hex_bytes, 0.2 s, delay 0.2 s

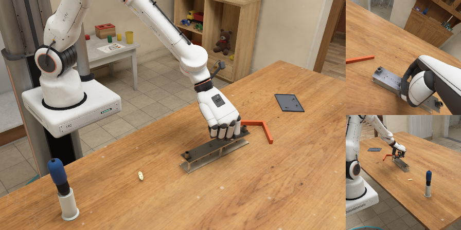R 188 657 865, 8 99 13, 58 6 -81, 0, tips 24 60 153, 27 74 156, 9 63 93, -14 60 83, -30 58 75. Base. Camera 717, 1 55 84, 100 -1 0

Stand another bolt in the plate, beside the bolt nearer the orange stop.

800800800800800800FFF800800800800800800800800800800800800800800800800800800
